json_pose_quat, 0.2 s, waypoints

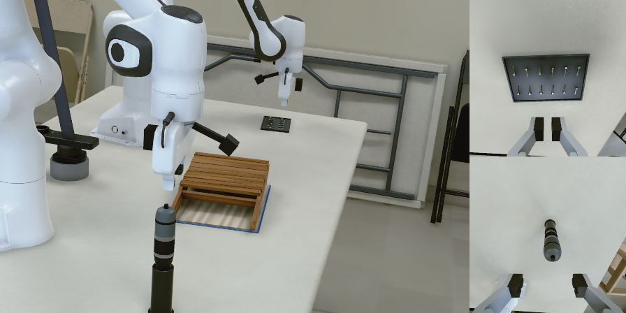R 463 -542 275, 0 0 -100, 11 -99 0, 60. L 440 712 86, 0 0 -100, -10 100 0, 9. Camera 830 -1692 751, -21 92 -34, 97 25 8
{"right": {"position": [0.463, -0.542, 0.275], "rotation": [0.001, -0.998, -0.057, -0.002], "gripper": 0.060}, "left": {"position": [0.440, 0.712, 0.086], "rotation": [0.001, 0.049, -0.999, 0.000], "gripper": 0.009}}

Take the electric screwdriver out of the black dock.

{"right": {"position": [0.462, -0.543, 0.271]}, "left": {"position": [0.439, 0.709, 0.082], "gripper": 0.010}}
